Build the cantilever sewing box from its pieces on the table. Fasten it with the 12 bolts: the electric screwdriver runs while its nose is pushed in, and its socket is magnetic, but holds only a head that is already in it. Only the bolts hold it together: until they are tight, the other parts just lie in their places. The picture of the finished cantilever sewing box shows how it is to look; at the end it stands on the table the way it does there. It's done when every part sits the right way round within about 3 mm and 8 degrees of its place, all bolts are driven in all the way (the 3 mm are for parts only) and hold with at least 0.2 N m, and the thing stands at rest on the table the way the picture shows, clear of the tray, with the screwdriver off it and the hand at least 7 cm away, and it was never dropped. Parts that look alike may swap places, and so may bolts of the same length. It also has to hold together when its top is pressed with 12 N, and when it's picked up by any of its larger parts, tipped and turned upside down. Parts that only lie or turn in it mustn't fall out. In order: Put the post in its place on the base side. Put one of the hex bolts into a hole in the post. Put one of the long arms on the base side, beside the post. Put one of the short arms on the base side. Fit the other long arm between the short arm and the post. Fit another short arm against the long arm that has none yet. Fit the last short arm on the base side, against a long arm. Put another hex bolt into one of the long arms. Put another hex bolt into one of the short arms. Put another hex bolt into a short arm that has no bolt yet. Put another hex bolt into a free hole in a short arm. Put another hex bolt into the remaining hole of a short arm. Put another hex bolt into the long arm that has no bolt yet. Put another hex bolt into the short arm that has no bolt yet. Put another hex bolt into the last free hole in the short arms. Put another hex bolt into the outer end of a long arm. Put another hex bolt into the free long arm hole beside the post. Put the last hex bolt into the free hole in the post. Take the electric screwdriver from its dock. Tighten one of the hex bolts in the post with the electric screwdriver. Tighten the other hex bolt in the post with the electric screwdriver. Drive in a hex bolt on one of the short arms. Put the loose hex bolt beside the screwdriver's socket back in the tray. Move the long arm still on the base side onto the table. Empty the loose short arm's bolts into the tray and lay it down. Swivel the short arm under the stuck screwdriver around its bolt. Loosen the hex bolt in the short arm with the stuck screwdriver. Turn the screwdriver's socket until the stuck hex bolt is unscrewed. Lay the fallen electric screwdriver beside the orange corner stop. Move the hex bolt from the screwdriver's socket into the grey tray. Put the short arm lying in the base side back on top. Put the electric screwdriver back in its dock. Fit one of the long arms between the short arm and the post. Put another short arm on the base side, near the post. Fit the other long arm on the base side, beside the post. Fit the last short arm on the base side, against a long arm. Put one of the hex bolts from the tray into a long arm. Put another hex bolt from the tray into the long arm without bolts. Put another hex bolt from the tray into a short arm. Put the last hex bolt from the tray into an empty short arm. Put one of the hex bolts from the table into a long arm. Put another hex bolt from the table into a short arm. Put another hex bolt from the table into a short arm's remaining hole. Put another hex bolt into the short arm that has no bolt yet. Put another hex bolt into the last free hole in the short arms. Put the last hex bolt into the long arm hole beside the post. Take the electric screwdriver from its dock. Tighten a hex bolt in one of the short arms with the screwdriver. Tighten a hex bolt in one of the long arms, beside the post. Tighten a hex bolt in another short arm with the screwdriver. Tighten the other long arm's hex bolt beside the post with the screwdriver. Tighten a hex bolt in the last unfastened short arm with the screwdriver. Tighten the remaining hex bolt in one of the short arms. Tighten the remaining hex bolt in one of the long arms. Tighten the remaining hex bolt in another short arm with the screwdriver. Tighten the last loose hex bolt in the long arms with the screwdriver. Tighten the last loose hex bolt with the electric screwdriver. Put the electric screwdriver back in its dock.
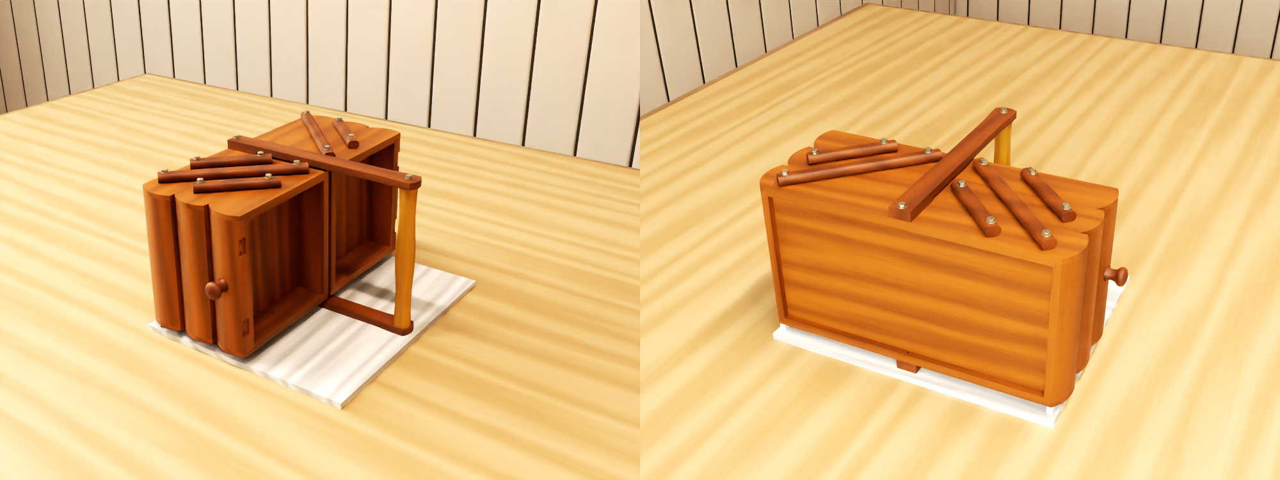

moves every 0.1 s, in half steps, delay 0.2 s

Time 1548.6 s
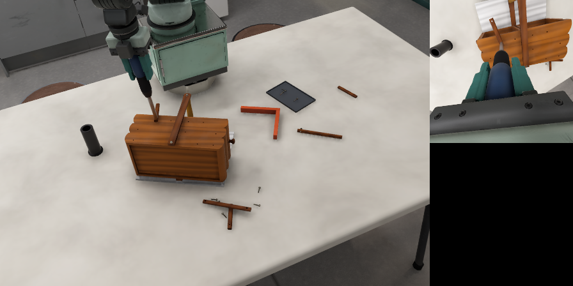C544 R440654473508600502598493483034e450549538

hold
hold
R500518503510500502500
hold
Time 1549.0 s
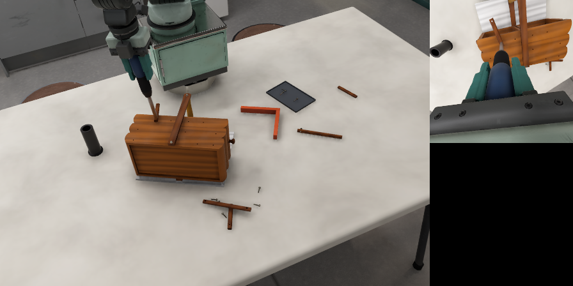C544 R440654473508600502598492482034e450549538

R500518503
hold
hold
hold
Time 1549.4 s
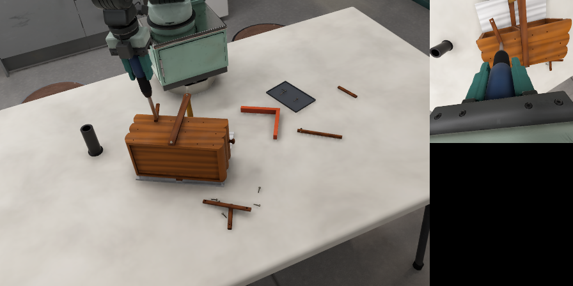C544 R440654473508600503598493482034e450549537

hold
hold
hold
hold
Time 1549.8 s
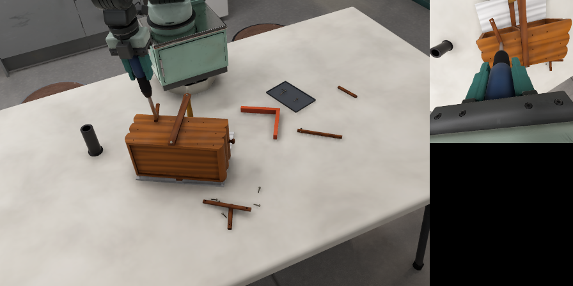C544 R440654473508600503598493482034e450549537

hold
hold
hold
hold
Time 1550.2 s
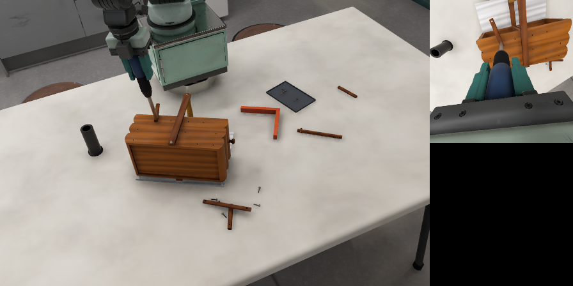C544 R440654473508600503598492482034e450549537

hold
hold
R500516500
hold
